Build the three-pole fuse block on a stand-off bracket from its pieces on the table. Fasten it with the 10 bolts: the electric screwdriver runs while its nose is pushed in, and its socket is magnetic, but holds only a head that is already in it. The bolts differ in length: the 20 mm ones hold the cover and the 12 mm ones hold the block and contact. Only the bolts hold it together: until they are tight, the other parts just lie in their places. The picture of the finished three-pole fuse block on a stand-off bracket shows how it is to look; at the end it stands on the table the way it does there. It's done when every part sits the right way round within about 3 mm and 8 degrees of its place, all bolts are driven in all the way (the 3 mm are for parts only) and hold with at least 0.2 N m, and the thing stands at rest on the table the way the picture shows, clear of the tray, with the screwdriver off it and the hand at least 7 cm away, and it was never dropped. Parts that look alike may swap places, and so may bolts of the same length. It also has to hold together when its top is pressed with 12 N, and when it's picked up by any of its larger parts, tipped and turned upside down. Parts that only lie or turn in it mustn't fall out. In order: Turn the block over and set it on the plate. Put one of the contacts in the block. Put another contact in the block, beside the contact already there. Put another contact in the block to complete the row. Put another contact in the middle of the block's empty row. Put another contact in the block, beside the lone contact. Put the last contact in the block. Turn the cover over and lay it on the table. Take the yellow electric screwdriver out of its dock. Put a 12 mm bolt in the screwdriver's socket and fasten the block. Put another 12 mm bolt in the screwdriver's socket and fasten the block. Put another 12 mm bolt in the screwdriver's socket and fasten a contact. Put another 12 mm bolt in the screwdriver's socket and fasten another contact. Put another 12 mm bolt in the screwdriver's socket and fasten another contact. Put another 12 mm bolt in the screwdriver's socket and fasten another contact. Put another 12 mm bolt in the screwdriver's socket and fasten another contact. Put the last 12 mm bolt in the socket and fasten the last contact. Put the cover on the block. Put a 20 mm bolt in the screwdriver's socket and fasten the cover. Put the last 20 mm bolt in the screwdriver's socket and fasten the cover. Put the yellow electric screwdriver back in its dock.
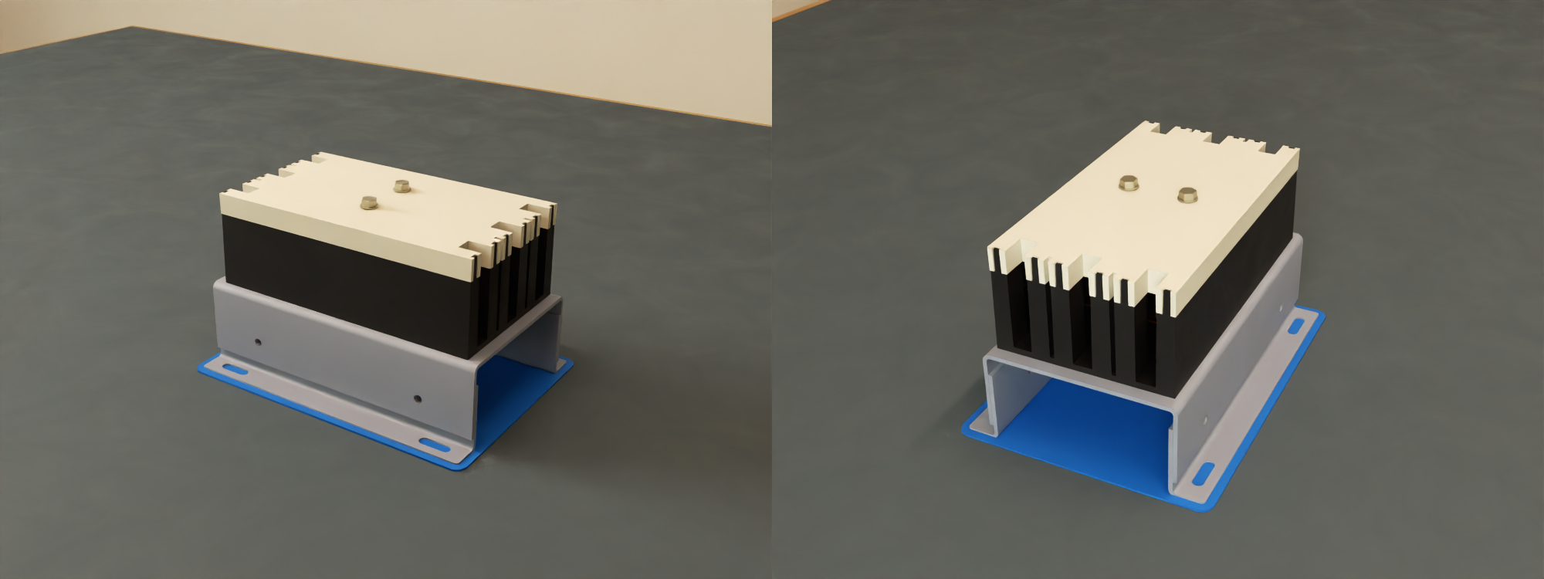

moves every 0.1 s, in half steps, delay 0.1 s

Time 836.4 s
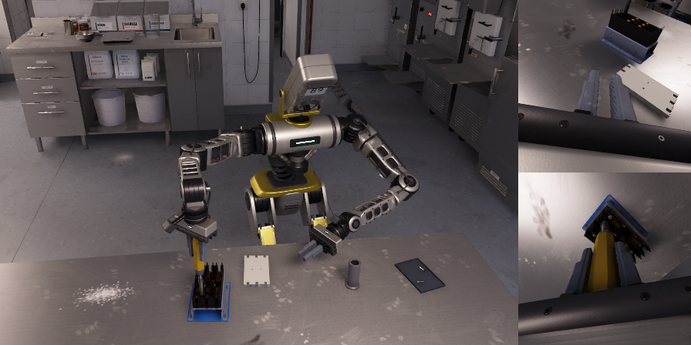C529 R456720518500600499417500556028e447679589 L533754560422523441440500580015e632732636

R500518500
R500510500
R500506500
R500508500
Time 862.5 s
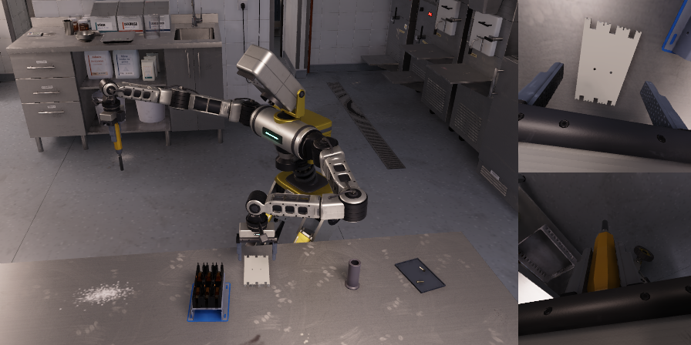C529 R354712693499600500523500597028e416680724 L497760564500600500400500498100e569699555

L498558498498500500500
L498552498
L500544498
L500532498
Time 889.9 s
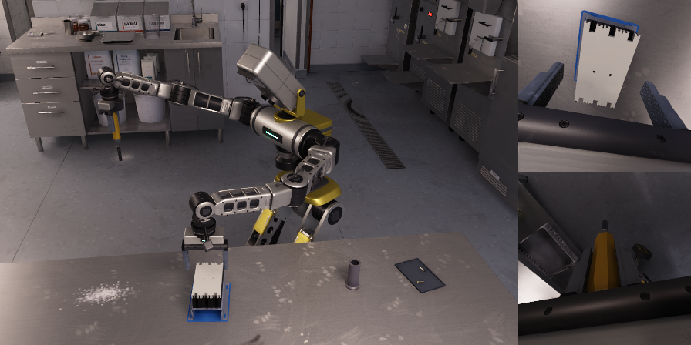C529 R354702693499600501523499597028e417673719 L460737528500600500400500498100e523690562

hold
hold
hold
R501498496 L504500499 B500500504
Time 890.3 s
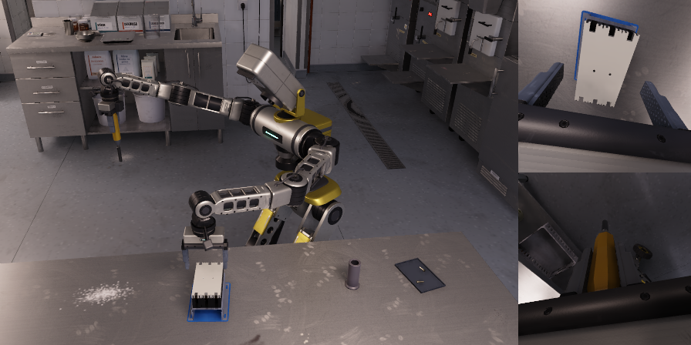C529 R354702693499600500523500597028e417673718 L460737528500600500400500498100e523690562

R501498486500498500500 L513500494500498500500 B500500512
R500498469500494500500 L527500489500494500500 B500500521
R500498457500492500500 L535500484500494500500 B500500530
R500498453500492500500 L542500483500492500500 B500500538
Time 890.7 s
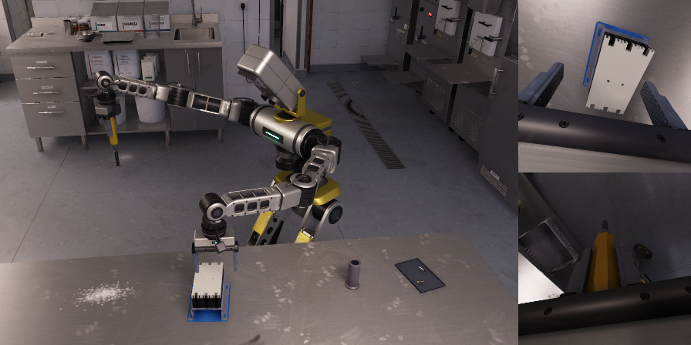C529 R354702681500600500516500599028e416673711 L471737523500600499400500491100e530690560

R502496454502494500500 L543500486502492500500 B500500545
R506496456502494502500e526484423 L541500487502492502500 B500500552
R512496455501490504500e539484422 L539500489500494502500 B500500559
R521498473e482516533 L538500493500494500500 B500500565
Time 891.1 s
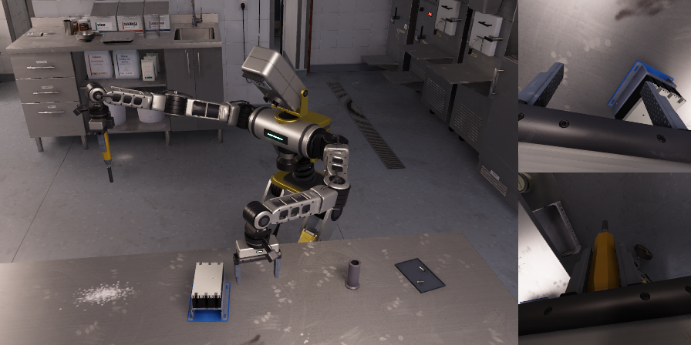C529 R358702641499600500493499600028e420669672 L508737513500600500405500469100e562691560

R515496472500496500500 L535500496500494498500 B500500570
R513500474498496502500e532490457 L531498500500494498500 B500500574
R542496514503498507500e433548601 L529500499500496500500 B500500578
R518498491504498503500 L526502501500496502500 B500500581
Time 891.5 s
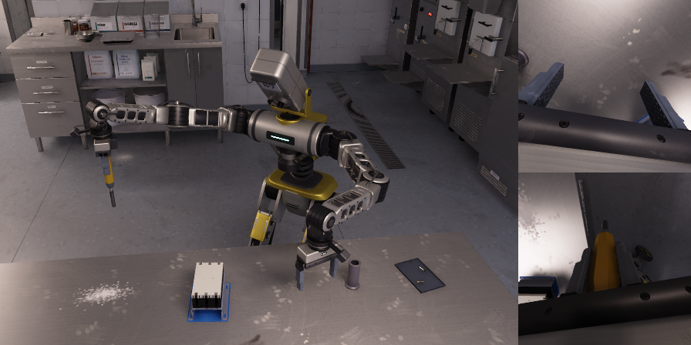C529 R376702598498600500468499595028e425670647 L552737512500600500416500446100e594691571

R508498489500496502500e536490470 L515498505 B500500583
R537496556498500510500e406542615 L511500504500498500500 B500500583
R510494500499500504500 L512504500 B500500583
R498492498498500502500e554480469 B500500582
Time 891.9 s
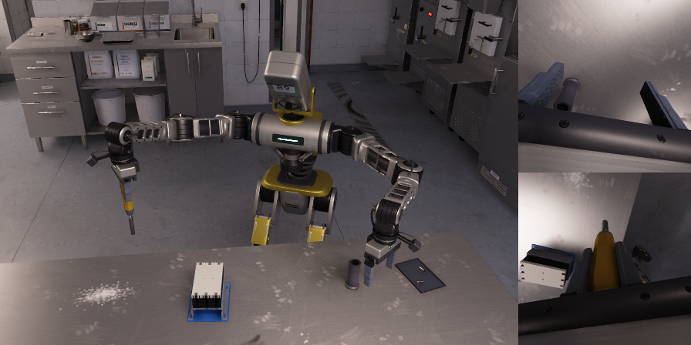C529 R403703562497600500444498583028e432672624 L596737524500600500433500425100e621692591

R514490570497504508500e392536592 L496494499 B500500580
R501498508502502502500e464512518 L499504496e494492497 B500500578
R485498503500500500500e559478480 L491500496500502498500 B500500574
R483492550499504504500e408530548 L483496493500504500500 B500500569
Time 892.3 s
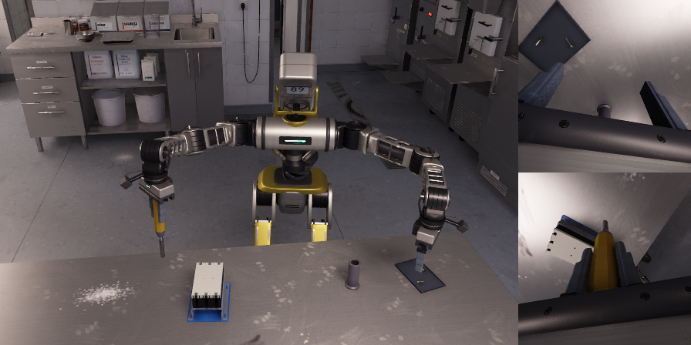C529 R433702534498600499427499568028e452670601 L629736542500600499452500412100e639690613

R482494511500504500500e480504507 L484504487 B500500564
R469498504498504498500e550478495 L477498483500504500500 B500500558
R467498516500506498500e457512512 L475496481500506500500 B500500551
R470492511500508502500e458506507 L478502478500506500500 B500500544
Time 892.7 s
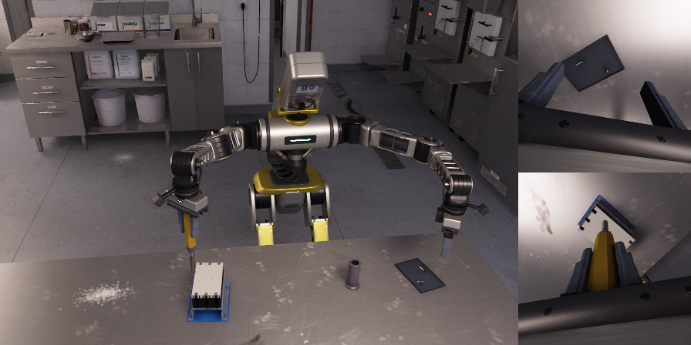C529 R457702520499600500417499556028e467670588 L648737557500600500465500406100e646690629

R449498511500510500500e503494505 L472500477500506498500 B500500536
R457496512500508498500e464504508 L469498472500508498500 B500500527
R463494515500506500500 L471500470500508500500 B500500519
R450498519498508500500 L467500470500508500500 B500500511
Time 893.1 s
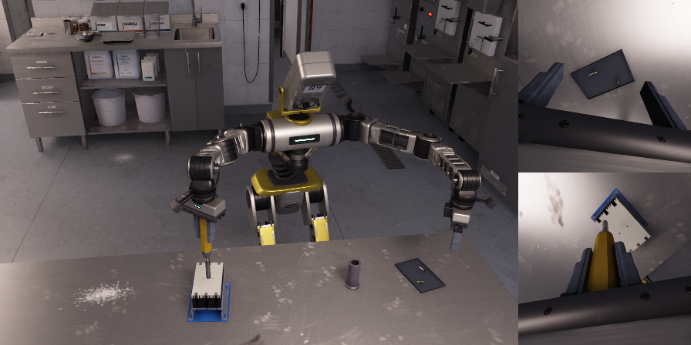C529 R462702516499600500416499554028e465672584 L653737562500600500468500405100e645690633

R453500522500508498500 L467498470500506500500
R462498519500508500500e448506517 L473500473500506500500
R473498513 L479500480500506500500
R484498509500502500500 L490500490
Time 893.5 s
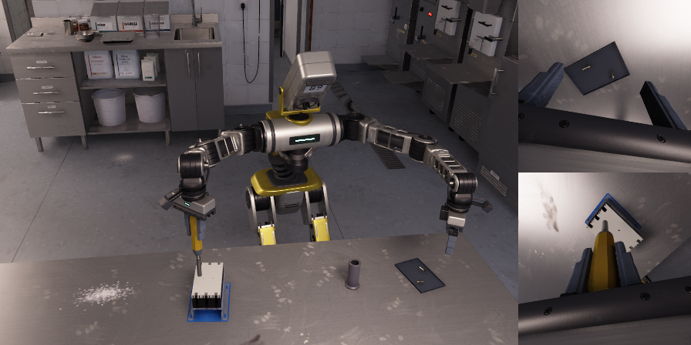C529 R455702519499600499418500557028e456674586 L648737557500600500465500406100e641689629

R493498505 L497500495
L498500498
hold
hold
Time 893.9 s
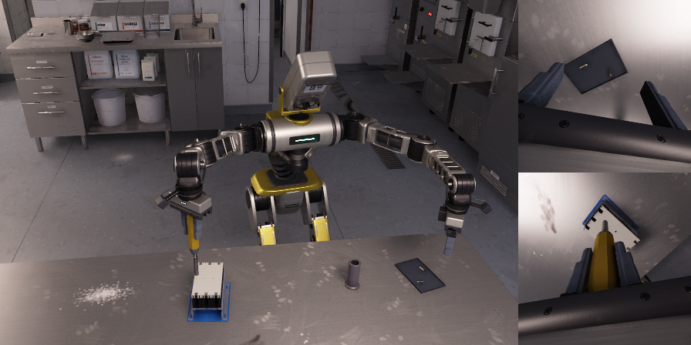C529 R454702520499600499418500558028e453674587 L647737556500600500464500407100e639689627

hold
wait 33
L497508506500506500460
L491528517500522500460
L484550530500538500460
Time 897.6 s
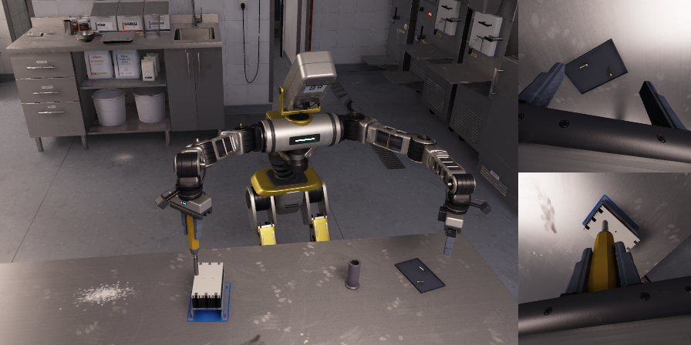C529 R454702520499600499418500557028e453674587 L646738557500600500461500408068e641691629

L478570541500552500460
L473580546500558502460
L471580546500558502477
L472574542500554502500
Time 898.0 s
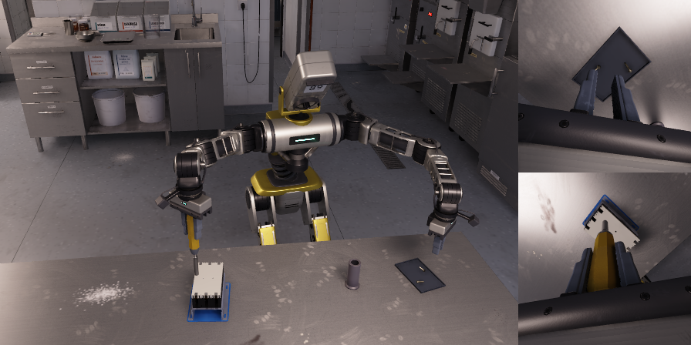C529 R454702520499600499418500557028e453674587 L641753566500600500429500430020e649698639

L477566534500546500500
L483554527500536500500
L488540522500528500500
L493526515500520502500
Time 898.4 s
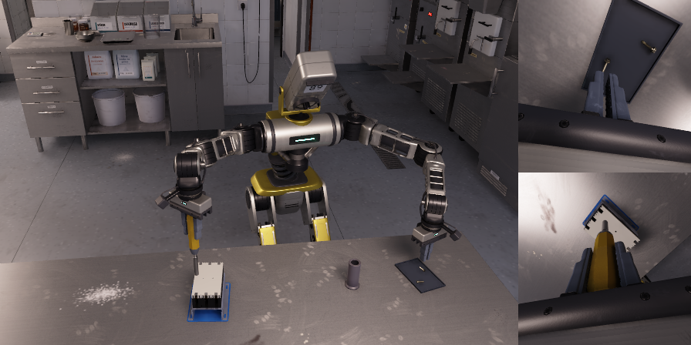C529 R454702520499600499418500557028e453674587 L637766573500600500410500456006e651703643

L497512506
hold
hold
hold
hold
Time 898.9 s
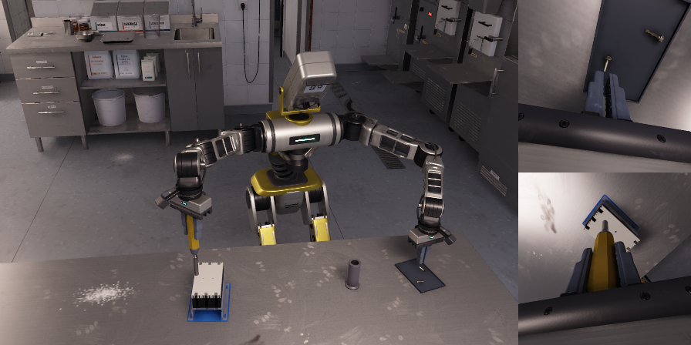C529 R454702520499600499418500557028e453674587 L636769574499600500408499461006e652704644

hold
hold
hold
hold
hold
hold
hold
L500500502
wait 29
R509494506 L501508496
R530484516 L504522491500500498500
R550474526e480494511 L504530489
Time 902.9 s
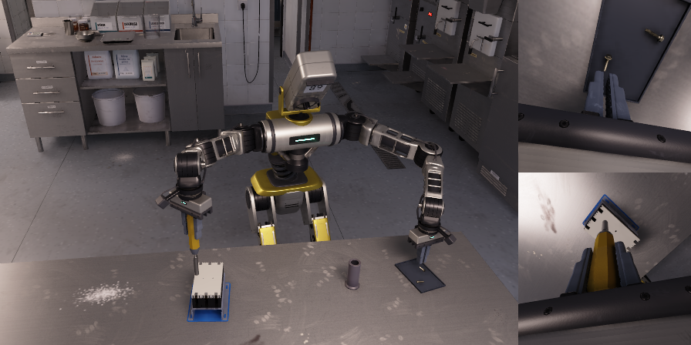C529 R455701520499600499418500557028e452674587 L636770573500600500408499461006e651705643

R569468535e479482514 L501526492
R581470543e483478515 L502518498500502500500
R587478548 L502514500
R589484549e496484509
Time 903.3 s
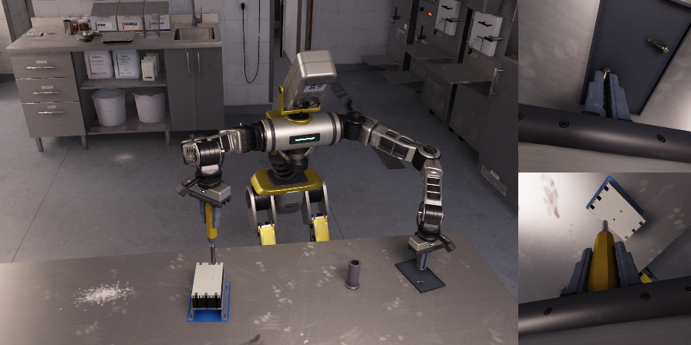C529 R470695528499600499418500557028e448671590 L637775572500600500408500462006e650706642

R591490547e502472511 L500502500
R591494547500498498500e506464511 L500502502500500500494
R587496547e512460512
R585498546e517464507
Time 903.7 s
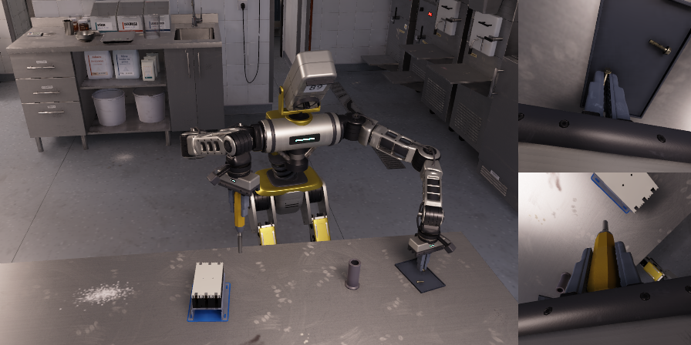C529 R489694538499600499418500557028e449664592 L637776572500600500408500462003e650707642

R587502547
R591508547 L500502500
R589512545
R588516543
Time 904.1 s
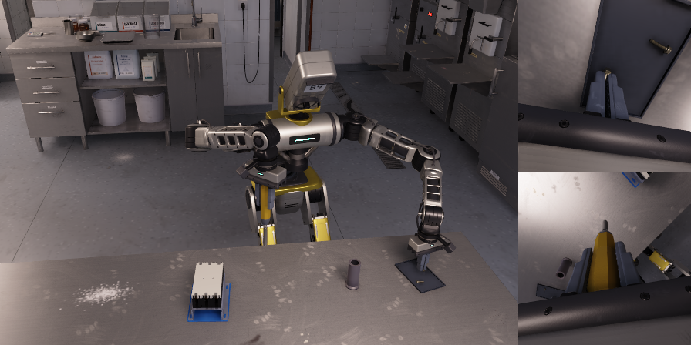C529 R508696548500600499418500557028e455661591 L637776572500600500408500462003e650706642

R585522544e541490489
R580526543
R568530537
R555532531
